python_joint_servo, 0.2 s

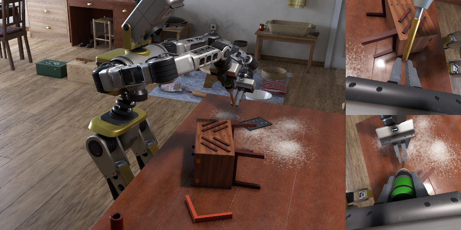R joints 110 12 -92 91 -63 57 -13, 401 137 313, 0 58 -81, 100 0 0, 37. L joints 96 75 -102 106 -49 64 -71, 401 232 194, 0 -69 -72, -100 0 0, 12. Torso joints 377. Base. Camera 987 -1352 885, -45 79 -41, 86 50 2
right.servo_j([1.913, 0.207, -1.609, 1.590, -1.099, 0.990, -0.229])
right.gripper.move(0.037)
left.servo_j([1.677, 1.311, -1.780, 1.850, -0.858, 1.123, -1.244])
left.gripper.move(0.012)
torso.move(0.377)
base.move(0.000, 0.000, 0.000)

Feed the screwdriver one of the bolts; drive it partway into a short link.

right.servo_j([1.919, 0.218, -1.602, 1.594, -1.092, 0.999, -0.232])
right.gripper.move(0.000)
left.servo_j([1.678, 1.315, -1.778, 1.850, -0.857, 1.128, -1.245])
